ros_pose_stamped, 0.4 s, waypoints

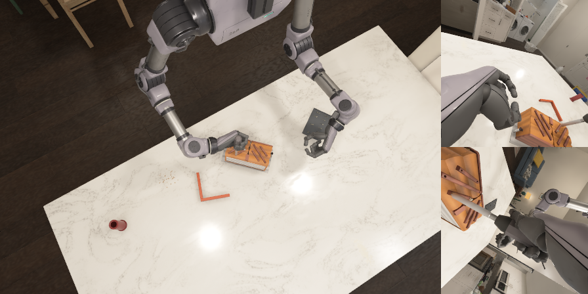R 354 -142 258, 83 52 -22, -54 84 -6, 0, tips 63 97 78, 21 35 78, 5 29 63, -10 29 60, -27 40 72. L 443 68 203, -36 -81 -46, -93 29 22, 1, tips 15 -35 109, 22 -58 110, 5 -44 74, -11 -40 66, -27 -38 59. Base. Camera 572 -395 1358, -25 14 -96, 51 86 0
right_pose: {position: {x: 0.3539, y: -0.1422, z: 0.2582}, orientation: {x: -0.240, y: 0.744, z: 0.153, w: 0.605}}
right_gripper: {position: 0.0000}
right_thumb: {thumb_x: 0.0631, thumb_y: 0.0971, thumb_z: 0.0785}
right_index: {index_x: 0.0206, index_y: 0.0346, index_z: 0.0783}
right_middle: {middle_x: 0.0050, middle_y: 0.0294, middle_z: 0.0630}
right_ring: {ring_x: -0.0104, ring_y: 0.0287, ring_z: 0.0604}
right_little: {little_x: -0.0274, little_y: 0.0404, little_z: 0.0716}
left_pose: {position: {x: 0.4430, y: 0.0677, z: 0.2028}, orientation: {x: 0.551, y: -0.654, z: 0.224, w: 0.467}}
left_gripper: {position: 0.0010}
left_thumb: {thumb_x: 0.0154, thumb_y: -0.0349, thumb_z: 0.1085}
left_index: {index_x: 0.0219, index_y: -0.0580, index_z: 0.1098}
left_middle: {middle_x: 0.0050, middle_y: -0.0438, middle_z: 0.0744}
left_ring: {ring_x: -0.0113, ring_y: -0.0400, ring_z: 0.0659}
left_little: {little_x: -0.0271, little_y: -0.0377, little_z: 0.0592}
base: {forward: 0.0000, left: 0.0000, turn_left: 0.000}

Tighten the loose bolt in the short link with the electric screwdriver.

right_pose: {position: {x: 0.3532, y: -0.1426, z: 0.2527}, orientation: {x: -0.241, y: 0.745, z: 0.152, w: 0.603}}
right_thumb: {thumb_x: 0.0649, thumb_y: 0.0952, thumb_z: 0.0802}
right_index: {index_x: 0.0206, index_y: 0.0343, index_z: 0.0737}
right_middle: {middle_x: 0.0050, middle_y: 0.0306, middle_z: 0.0592}
right_ring: {ring_x: -0.0104, ring_y: 0.0299, ring_z: 0.0568}
right_little: {little_x: -0.0276, little_y: 0.0403, little_z: 0.0700}
left_pose: {position: {x: 0.4431, y: 0.0675, z: 0.2028}, orientation: {x: 0.551, y: -0.654, z: 0.224, w: 0.468}}
left_gripper: {position: 0.0009}
left_thumb: {thumb_x: 0.0154, thumb_y: -0.0347, thumb_z: 0.1086}
left_index: {index_x: 0.0217, index_y: -0.0577, index_z: 0.1100}
left_middle: {middle_x: 0.0050, middle_y: -0.0438, middle_z: 0.0747}
left_ring: {ring_x: -0.0115, ring_y: -0.0403, ring_z: 0.0655}
left_little: {little_x: -0.0273, little_y: -0.0376, little_z: 0.0593}
